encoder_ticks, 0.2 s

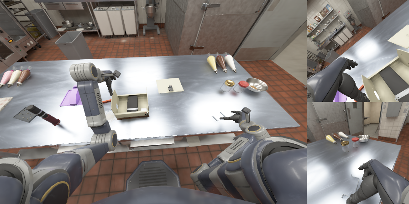R joints 68 6 -7 98 32 -61 15, 400 -518 80, 59 26 -77, 40 -92 0, 64, tips 15 -8 124, 15 99 126, 6 44 74, -10 40 66, -22 39 59. L joints -2 39 5 101 -1 -98 -3, 562 203 240, 9 0 -100, -100 1 -9, 96, tips 15 12 123, 21 -106 124, 4 -106 125, -13 -107 122, -28 -104 102. Torso joints 579. Base. Camera 106 -6 672, 59 -4 -80, -7 -100 0
2820,2114,1974,3162,2415,1353,2213,64,15,-8,124,15,99,126,6,44,74,-10,40,66,-22,39,59,2024,2491,2101,3203,2034,930,2010,96,15,12,123,21,-106,124,4,-106,125,-13,-107,122,-28,-104,102,579,0,0,2048

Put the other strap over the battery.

2815,2112,1972,3147,2416,1371,2209,64,15,-8,124,15,101,125,6,44,74,-10,40,66,-22,39,59,2024,2491,2101,3203,2034,930,2010,96,15,12,123,21,-106,124,4,-106,125,-13,-107,122,-28,-104,102,579,0,0,2048
